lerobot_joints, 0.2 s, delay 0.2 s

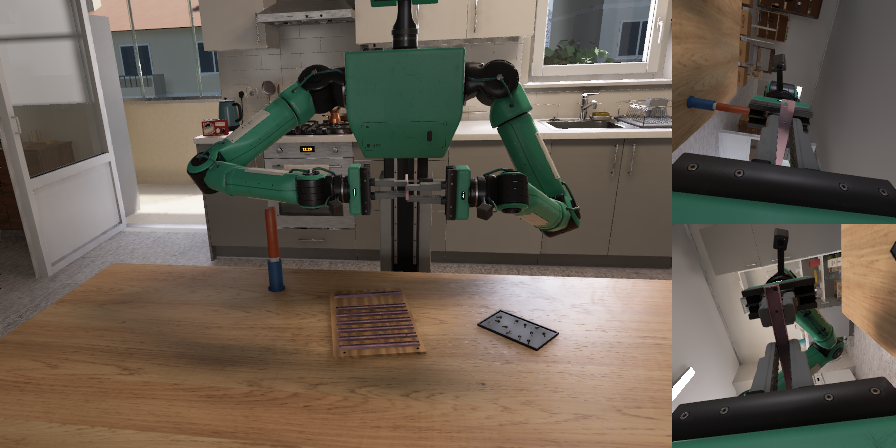R joints 46 46 -70 116 -32 28 1, 457 10 321, -3 100 1, 0 1 -100, 13. L joints 17 26 -23 113 -74 59 30, 496 32 321, 4 -100 0, 0 0 100, 14. Torso joints 723. Base. Camera 1550 51 606, -93 -17 -32, -17 99 -4
{"right_j1.pos": 46.0, "right_j2.pos": 45.9, "right_j3.pos": -69.7, "right_j4.pos": 115.9, "right_j5.pos": -32.4, "right_j6.pos": 27.7, "right_j7.pos": 1.1, "right_grip.pos": 12, "left_j1.pos": 16.7, "left_j2.pos": 25.5, "left_j3.pos": -22.9, "left_j4.pos": 112.9, "left_j5.pos": -74.0, "left_j6.pos": 58.8, "left_j7.pos": 30.2, "left_grip.pos": 12, "t1.pos": 722.8, "forward.pos": 0.0, "left.pos": 0.0, "turn_left.pos": 0.0}

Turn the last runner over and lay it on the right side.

{"right_j1.pos": 45.9, "right_j2.pos": 45.8, "right_j3.pos": -69.6, "right_j4.pos": 115.9, "right_j5.pos": -32.4, "right_j6.pos": 27.7, "right_j7.pos": 1.0, "right_grip.pos": 10, "left_j1.pos": 16.7, "left_j2.pos": 25.5, "left_j3.pos": -23.0, "left_j4.pos": 112.9, "left_j5.pos": -74.0, "left_j6.pos": 58.8, "left_j7.pos": 30.3, "left_grip.pos": 28, "t1.pos": 722.8, "forward.pos": 0.0, "left.pos": 0.0, "turn_left.pos": 0.0}
